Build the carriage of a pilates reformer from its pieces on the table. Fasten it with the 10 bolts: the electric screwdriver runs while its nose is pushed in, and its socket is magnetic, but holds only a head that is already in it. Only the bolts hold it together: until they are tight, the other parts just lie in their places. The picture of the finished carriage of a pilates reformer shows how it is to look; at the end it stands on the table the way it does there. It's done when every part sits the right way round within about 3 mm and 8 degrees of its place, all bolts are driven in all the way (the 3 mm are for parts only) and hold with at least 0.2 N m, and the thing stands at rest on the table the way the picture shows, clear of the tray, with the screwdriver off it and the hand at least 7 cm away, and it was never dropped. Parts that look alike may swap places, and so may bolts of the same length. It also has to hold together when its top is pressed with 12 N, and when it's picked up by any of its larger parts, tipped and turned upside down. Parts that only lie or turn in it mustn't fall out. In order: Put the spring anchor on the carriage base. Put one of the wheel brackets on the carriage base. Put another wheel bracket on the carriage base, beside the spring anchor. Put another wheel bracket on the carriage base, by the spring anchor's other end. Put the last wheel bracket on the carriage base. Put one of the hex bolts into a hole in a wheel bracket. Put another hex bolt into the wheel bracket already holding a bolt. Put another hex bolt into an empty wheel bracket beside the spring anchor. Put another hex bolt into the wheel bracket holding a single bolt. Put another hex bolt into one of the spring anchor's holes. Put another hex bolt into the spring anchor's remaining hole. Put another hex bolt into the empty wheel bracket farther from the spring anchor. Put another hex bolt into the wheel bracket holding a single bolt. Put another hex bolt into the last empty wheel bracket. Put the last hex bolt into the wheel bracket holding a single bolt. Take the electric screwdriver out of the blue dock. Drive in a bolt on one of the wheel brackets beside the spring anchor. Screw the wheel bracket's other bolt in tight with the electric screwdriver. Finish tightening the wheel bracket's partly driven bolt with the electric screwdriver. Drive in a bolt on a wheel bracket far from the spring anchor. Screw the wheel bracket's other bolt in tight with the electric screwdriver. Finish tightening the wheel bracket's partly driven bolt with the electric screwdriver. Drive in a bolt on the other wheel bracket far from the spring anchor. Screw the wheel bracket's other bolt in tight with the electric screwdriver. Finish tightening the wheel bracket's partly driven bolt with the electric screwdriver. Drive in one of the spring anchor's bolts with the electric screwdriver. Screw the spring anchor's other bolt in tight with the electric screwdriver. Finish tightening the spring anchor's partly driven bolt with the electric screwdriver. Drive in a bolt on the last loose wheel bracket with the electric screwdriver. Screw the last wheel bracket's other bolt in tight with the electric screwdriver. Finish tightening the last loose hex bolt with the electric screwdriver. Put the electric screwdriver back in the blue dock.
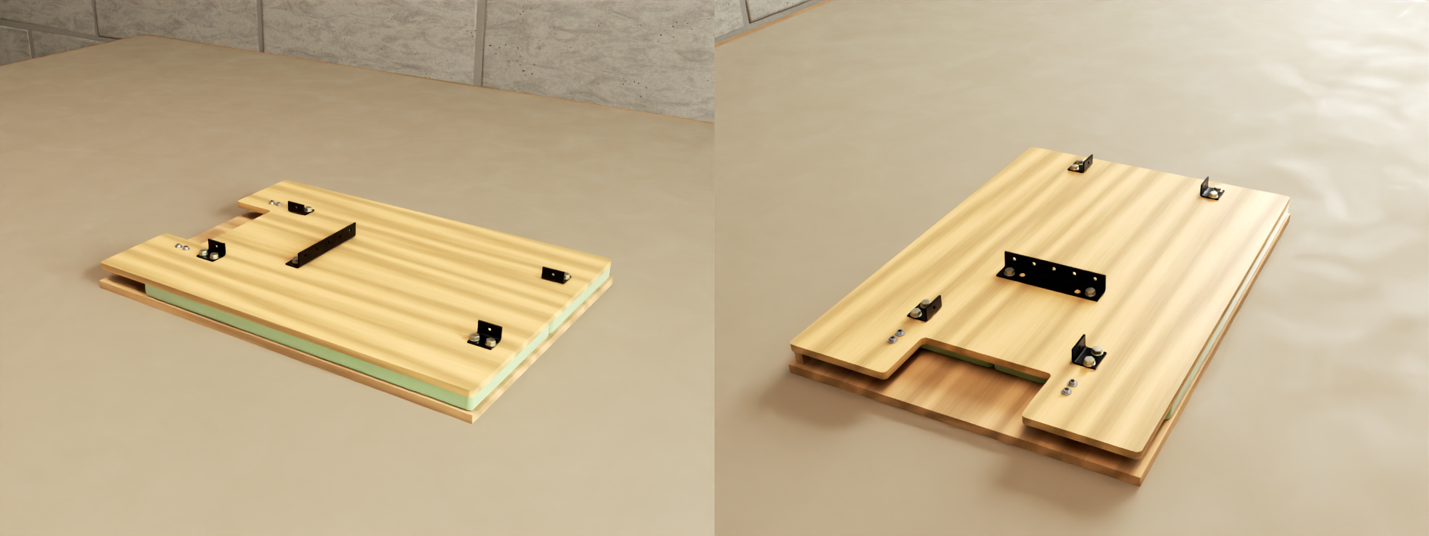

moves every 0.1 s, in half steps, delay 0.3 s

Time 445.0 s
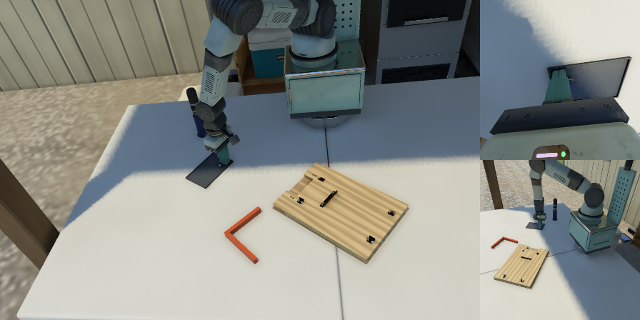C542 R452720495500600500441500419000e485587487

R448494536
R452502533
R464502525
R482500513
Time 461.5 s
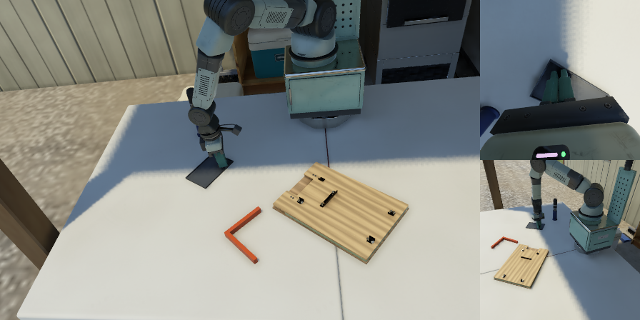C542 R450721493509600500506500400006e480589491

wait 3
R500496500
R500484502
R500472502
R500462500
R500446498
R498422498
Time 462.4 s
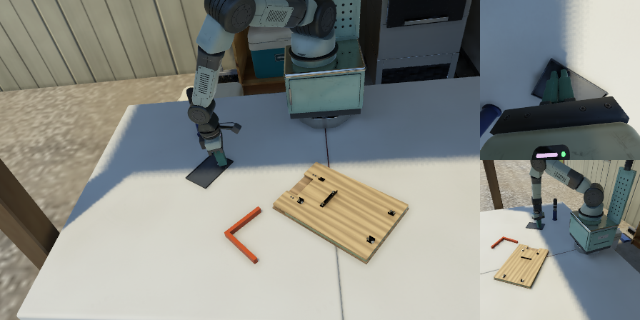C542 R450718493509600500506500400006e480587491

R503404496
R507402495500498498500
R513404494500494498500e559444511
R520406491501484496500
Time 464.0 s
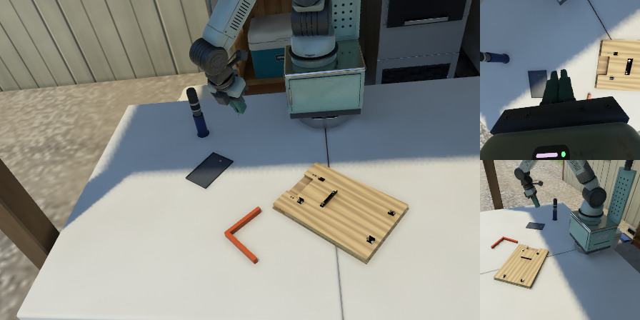C542 R477660483518592534588500452006e518553500

R545500485520438499500
R541498484518438501500e555504486
R539500482518438503500
R540502480519440505500
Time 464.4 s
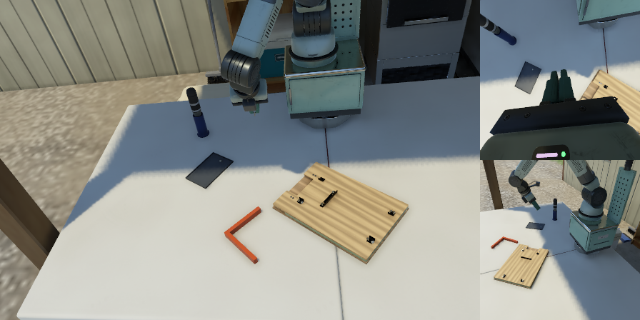C542 R487659480500585553600500499006e526555495

R540500480519440509500
R536496479515440510500
R536494475515440510500
R536494475514442512500
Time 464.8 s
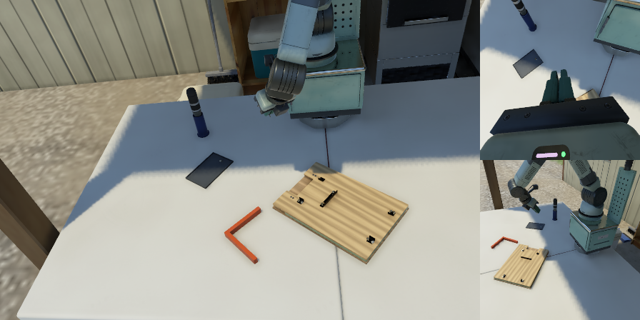C542 R496659476471576558589500545006e538556493

R536496475512444514500
R537498473510442516500
R537502471508442515500
R539506472505444517500
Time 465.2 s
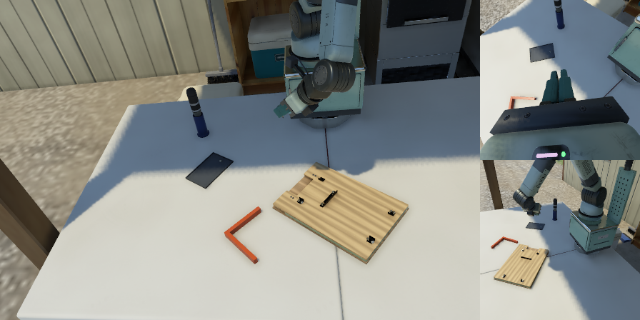C542 R504657471441566546561499580006e549556494

R539512472503446517500
R541518472501446516500
R545524471500444516500
R545532469500444516500
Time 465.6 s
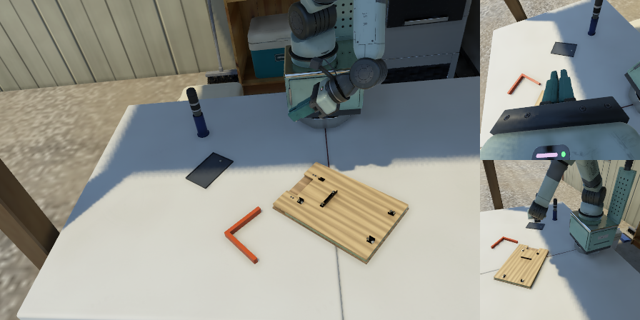C542 R512658464419555518521500598006e561556497

R545540469498446516500
R548554467496448515500
R545568469494452513500
R539582474495462509500
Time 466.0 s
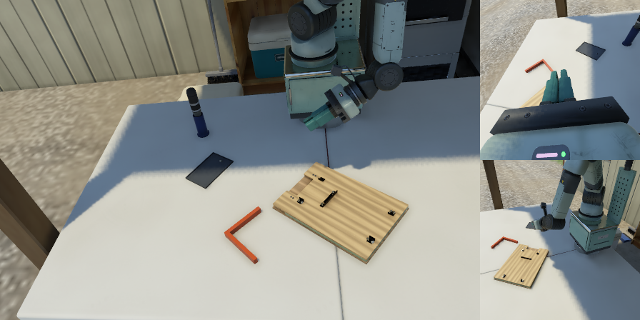C542 R523666457413543476473500596006e579564498

R531590481495474505500
R520592487497484504500
R511594492
R507598495500498500500
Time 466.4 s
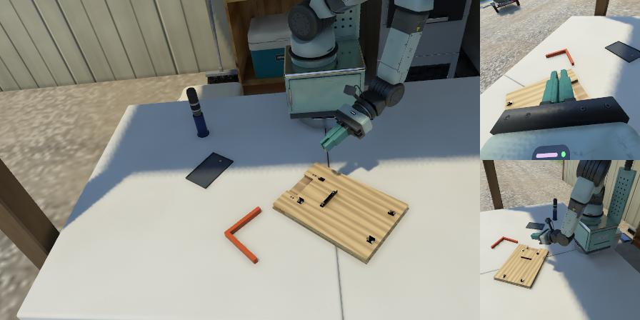C542 R531681451420535452449500586006e592578494

R504592499
R502566500
R502536500
R502514500
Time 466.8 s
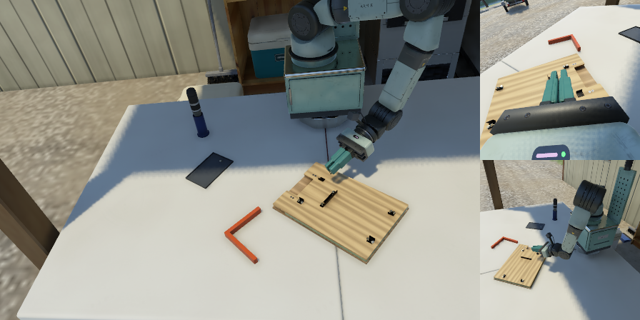C542 R533702450422533448444500583006e600601488

R500504500
hold
hold
hold
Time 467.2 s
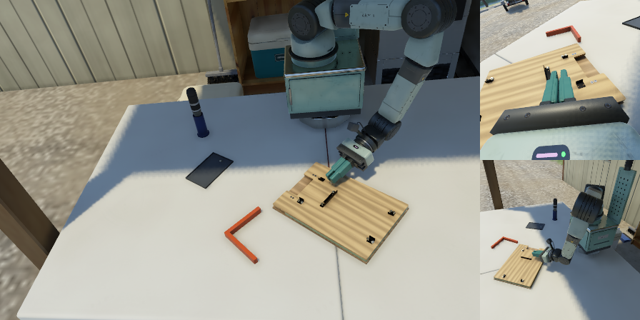C542 R534709450422533447444500583006e601611486

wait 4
R492498511
R480498527e511506508
R474502538
R475506541
R481508531
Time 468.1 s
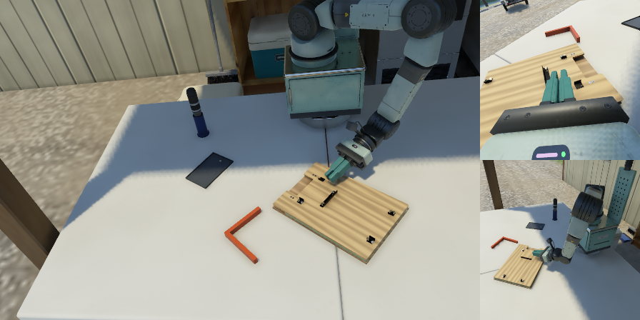C542 R531709452422533447444500583006e602611486

R487510516
R493510505
R498508502
R500506500
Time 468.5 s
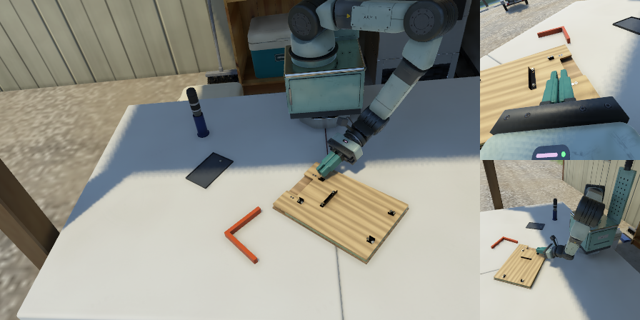C542 R527710459422533447444500583006e603615487

R502506498
hold
hold
hold
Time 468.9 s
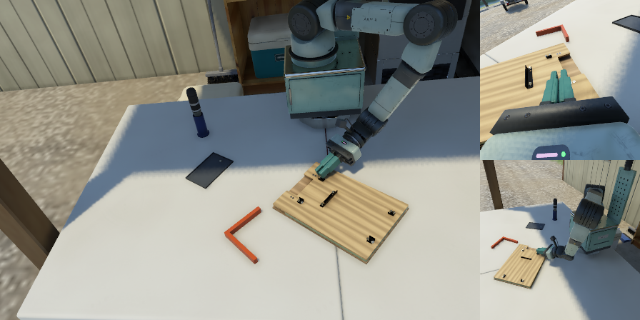C542 R527712459422533447444500583006e603616487

hold
hold
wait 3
R500500502
R500502502
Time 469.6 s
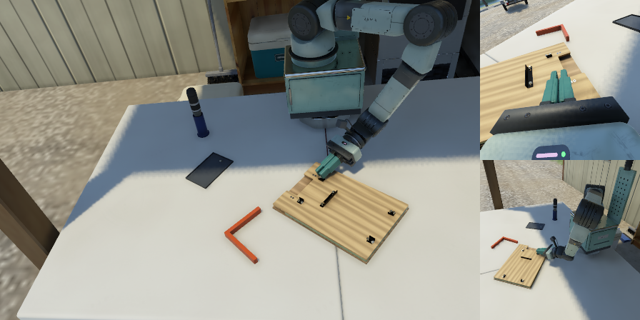C542 R527712459422533447444500583006e603616487

hold
hold
hold
hold
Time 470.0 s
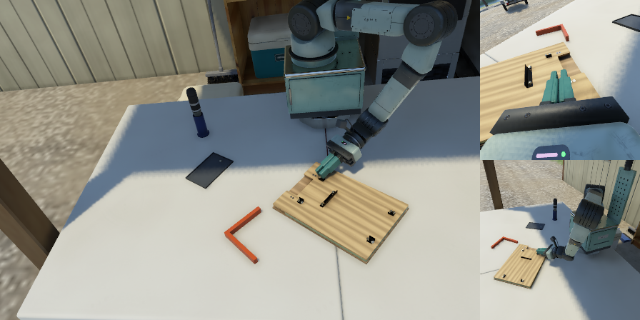C542 R527712459422533447444500583006e603617487

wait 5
R498502500
hold
R498502500
R500502500
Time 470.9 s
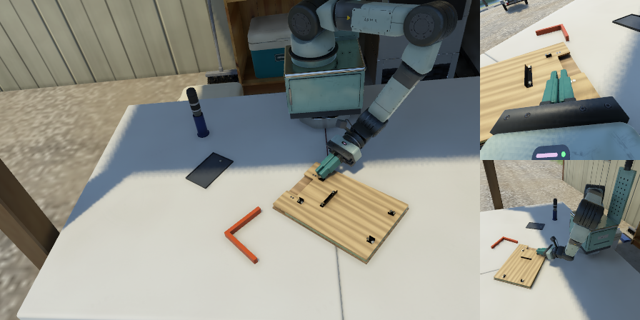C542 R527712459422533447444500583006e603617486

hold
hold
hold
hold
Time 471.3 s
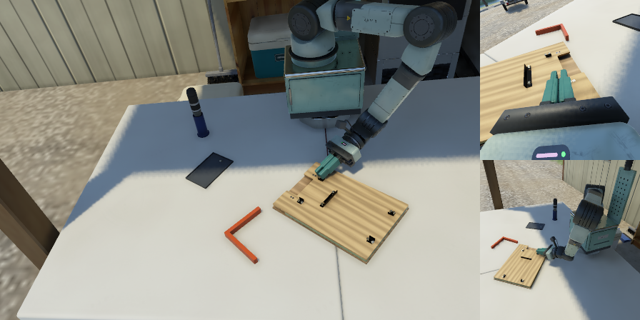C542 R527713459422533447444500583006e603617486

hold
hold
hold
hold
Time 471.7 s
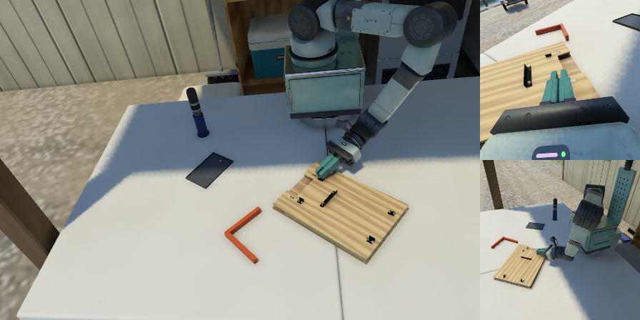C542 R527713459422533447444500583006e603617486

hold
hold
hold
hold
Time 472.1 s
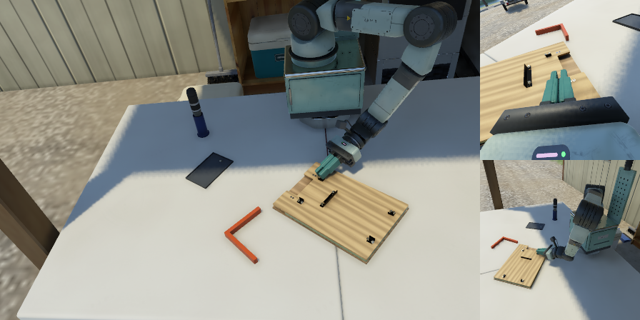C542 R527713459422533447444500583006e603617486

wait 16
R500502500
hold
hold
R502502500500500500503
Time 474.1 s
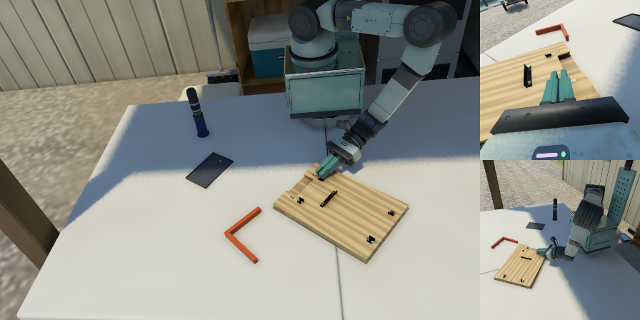C542 R527713459422533447444500583006e603617486

hold
R500500500
R498494500
R500486500
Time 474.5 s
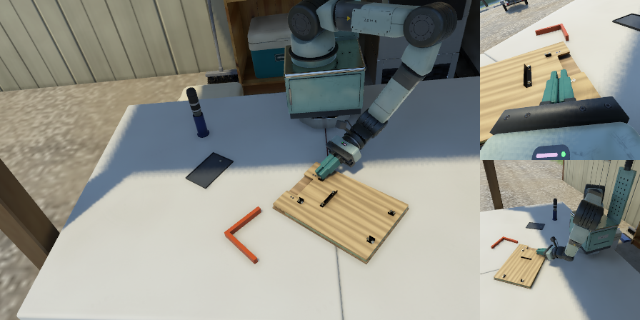C542 R527713459422533447444500583006e603618486

R500474500
R496464501500502500520
R487460504500506500500
R470460510500514500500
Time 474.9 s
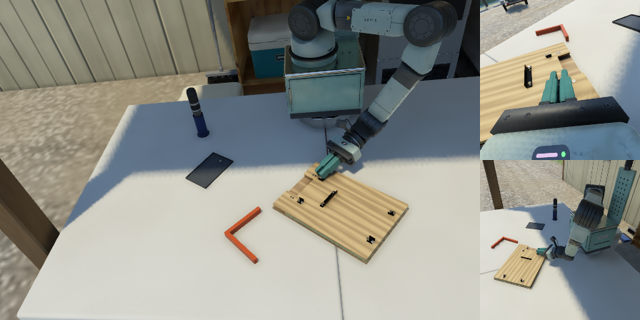C542 R527711459422533447444500583008e603614487

R437464514501530496500
R410472516503540494500
R397480510504540490500
R400490503504534488500
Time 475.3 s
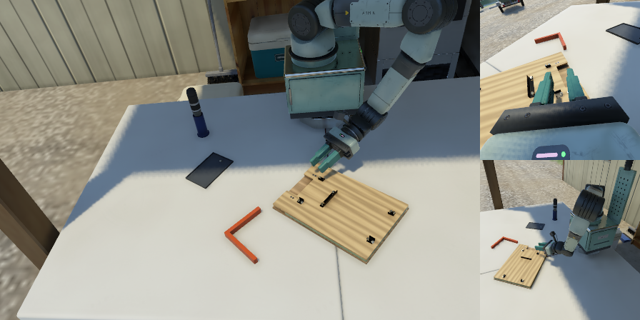C542 R524703460419533452449500586028e601607486

R401498499504528485500
R401504501503526482500
R401510509503524480500
R402510515504520476500
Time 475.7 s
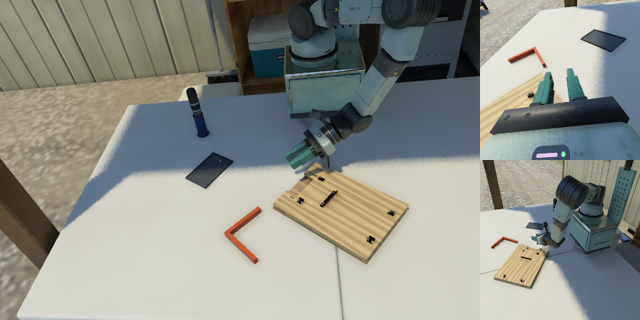C542 R503699462411540477475500597028e584599476

R407506526502520472500
R413502539501520468500
R427504553500520464500
R433506568498520459500
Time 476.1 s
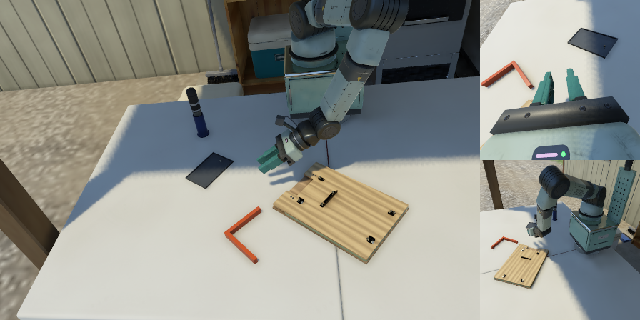C542 R478701465417556496495500600028e555591468

R440510574495518453500
R448512571494518450500
R457514568492516448500
R464516563490514448500
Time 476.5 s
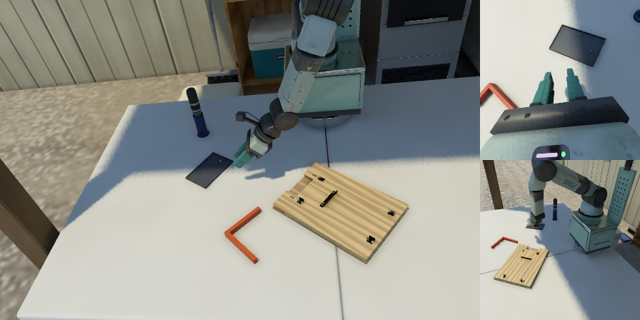C542 R462702478437578506510500599028e524579473

R469514554490512450500
R469520546488512449500
R462532539488510449500
R463540529490506460500e409550549
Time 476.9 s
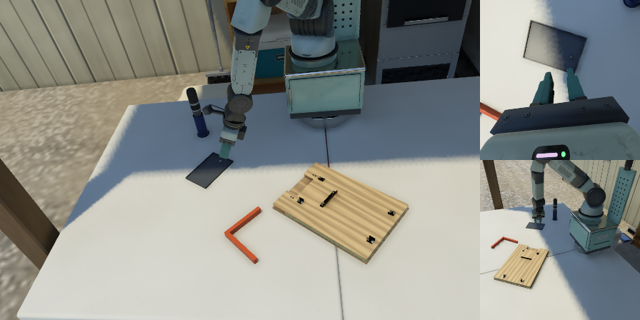C542 R454705490468594507521500598028e499572488

R477540517493504479500
R491532507
R498518502
R500504500500500500500
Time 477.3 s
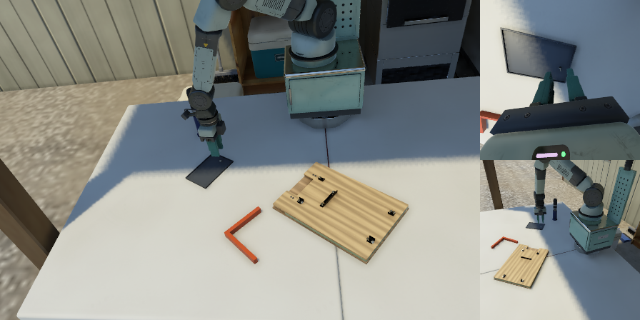C542 R446711499503600500527500596028e478578502

hold
hold
hold
hold
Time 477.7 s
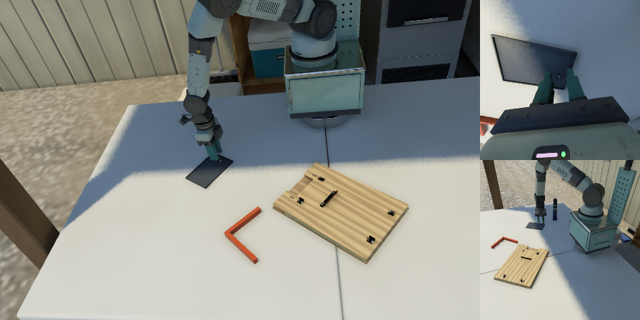C542 R445716500506600498528500596028e473582503

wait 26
R500500500500500500496
R498504498500502500500
R498508498500504500500
R498510498500504500496
R498510498
R498510498500502500496
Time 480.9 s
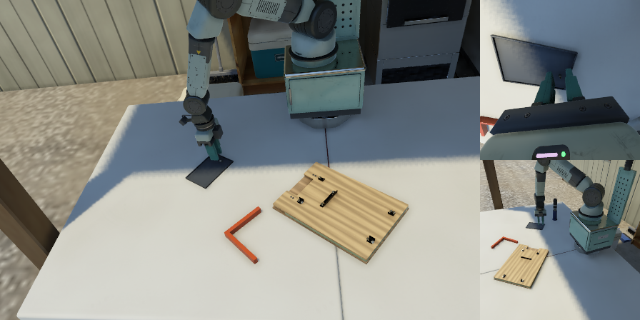C542 R445716500506600498529500596024e473582503

R498510500
R500512500500500500496
R502512500
R500508500
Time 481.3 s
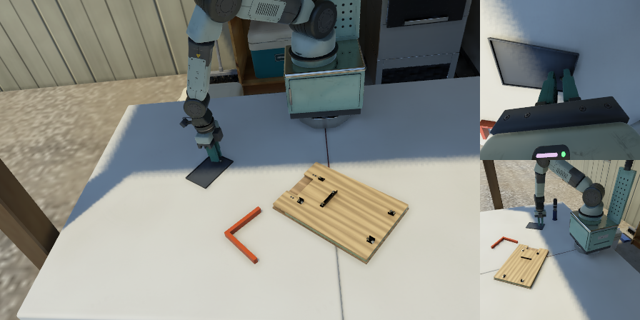C542 R445718499506600498531500595016e473584502

R500506500
R500504500
R500504500
R500504498500500500503
